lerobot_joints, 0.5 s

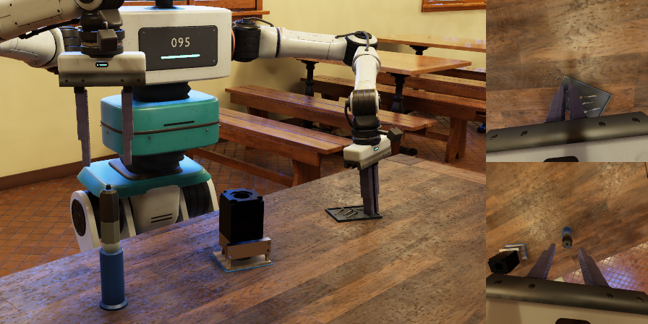R joints 107 50 -90 81 -81 105 -124, 511 -331 1024, 0 0 -100, -42 -91 0, 52. L joints 84 64 -102 107 -106 76 58, 438 354 778, 7 12 -99, 21 -97 -10, 8. Torso joints 318. Base. Camera 1440 -697 1311, -79 54 -29, 56 83 2
{"right_j1.pos": 106.8, "right_j2.pos": 50.2, "right_j3.pos": -89.7, "right_j4.pos": 80.9, "right_j5.pos": -81.5, "right_j6.pos": 104.6, "right_j7.pos": -123.6, "right_grip.pos": 41, "left_j1.pos": 83.6, "left_j2.pos": 63.9, "left_j3.pos": -102.1, "left_j4.pos": 106.9, "left_j5.pos": -105.6, "left_j6.pos": 76.1, "left_j7.pos": 58.4, "left_grip.pos": 6, "t1.pos": 317.7, "forward.pos": 0.0, "left.pos": 0.0, "turn_left.pos": 0.0}

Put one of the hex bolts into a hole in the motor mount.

{"right_j1.pos": 106.7, "right_j2.pos": 50.2, "right_j3.pos": -89.7, "right_j4.pos": 80.8, "right_j5.pos": -81.5, "right_j6.pos": 104.6, "right_j7.pos": -123.7, "right_grip.pos": 41, "left_j1.pos": 87.2, "left_j2.pos": 64.2, "left_j3.pos": -98.8, "left_j4.pos": 106.9, "left_j5.pos": -98.6, "left_j6.pos": 80.8, "left_j7.pos": 51.9, "left_grip.pos": 0, "t1.pos": 317.7, "forward.pos": 0.0, "left.pos": 0.0, "turn_left.pos": 0.0}
